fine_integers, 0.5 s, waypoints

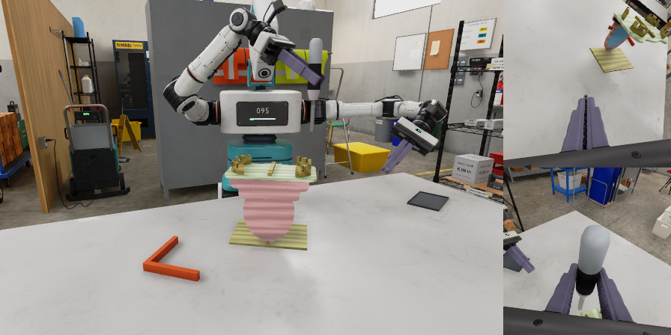R 585 84 408, 47 68 -57, 82 -58 -1, 32. L 500 340 146, 35 -70 -62, -50 -70 51, 2. Base. Camera 1388 -146 409, -96 8 -27, 8 100 0
58472,8377,40781,-21768,-11200,-11347,3206,50015,33982,14586,22888,-4622,6961,182,0,0,0

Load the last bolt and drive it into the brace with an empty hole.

57649,15322,40769,-22854,-9771,-12032,0,53863,23791,19083,18579,-8580,11935,0,-1,3,-5
